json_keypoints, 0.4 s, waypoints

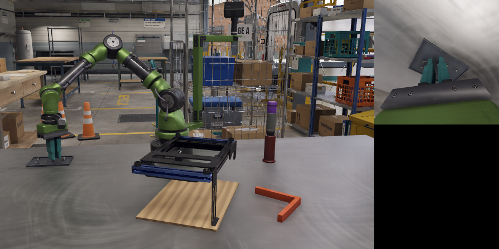R -266 -347 31, 0 0 -100, -3 -100 0, 13. Camera 859 -1052 431, -58 78 -22, 80 60 0
{"arm": {"points": [-266.0, -346.7, 150.8, -265.7, -330.1, 30.8, -266.6, -363.1, 30.8]}}

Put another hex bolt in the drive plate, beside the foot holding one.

{"arm": {"points": [-266.5, -346.4, 133.9, -266.1, -329.7, 13.9, -266.8, -362.7, 13.8]}}
